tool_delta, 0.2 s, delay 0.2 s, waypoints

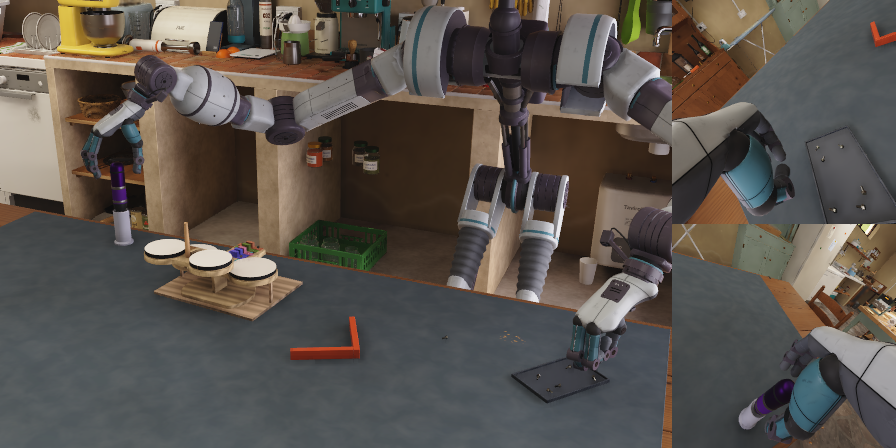R -544 590 1871, 1 100 -6, -94 -1 -34, 76, tips 21 11 153, 34 107 154, 9 107 154. L 444 716 1159, 0 100 0, 78 0 63, 0, tips 24 -44 134, 27 -72 136, 9 -54 93. Base. Camera 1547, 0 37 93, 100 0 0

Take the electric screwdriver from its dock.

R502499557499501500491t500505500i500495500m500495500 L500500500500500501500t500500500m500500499 B501500500
